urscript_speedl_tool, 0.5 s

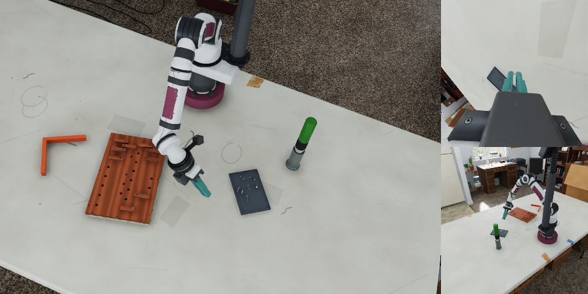R 82 1189 666, 48 87 -11, -66 44 61, 6. Camera 1255, 9 82 57, 99 -11 0

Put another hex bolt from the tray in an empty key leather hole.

speedl(in_tool([0.108, 0.142, -0.111, -0.13, 0.60, -0.96]), a=5)
rq_move(255)
